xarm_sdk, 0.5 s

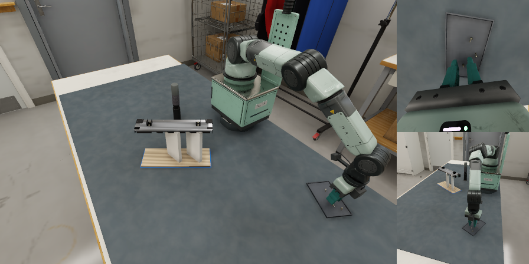R 49 578 797, -1 -8 -100, -99 15 0, 22. Camera 703 676 1482, -42 -64 -65, -84 55 0
arm.set_servo_cartesian([49.1, 577.7, 796.7, -179.8, -4.9, -98.9])
arm.set_gripper_position(201)

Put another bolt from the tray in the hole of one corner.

arm.set_servo_cartesian([49.9, 577.3, 789.2, -179.8, -4.7, -99.0])
